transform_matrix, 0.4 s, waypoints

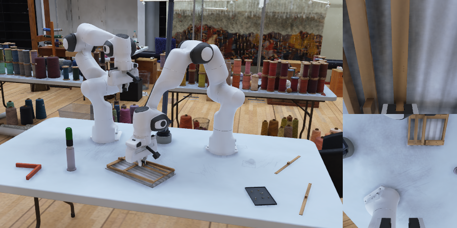R 229 -167 368, 0 0 -100, 91 -42 0, 20. L 415 -10 44, 0 0 -100, 91 -42 0, 7. Camera 1976 465 808, -93 -20 -30, -21 98 2
right matrix: 0.418 0.908 -0.005 0.229 0.908 -0.418 -0.003 -0.167 -0.005 -0.003 -1.000 0.368; gripper: 0.020
left matrix: 0.425 0.905 -0.003 0.415 0.905 -0.425 -0.003 -0.010 -0.004 -0.002 -1.000 0.044; gripper: 0.007

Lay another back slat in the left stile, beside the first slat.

right matrix: 0.419 0.908 -0.005 0.229 0.908 -0.419 -0.003 -0.167 -0.005 -0.003 -1.000 0.368
left matrix: 0.425 0.905 -0.003 0.416 0.905 -0.425 -0.003 -0.009 -0.004 -0.002 -1.000 0.042; gripper: 0.000
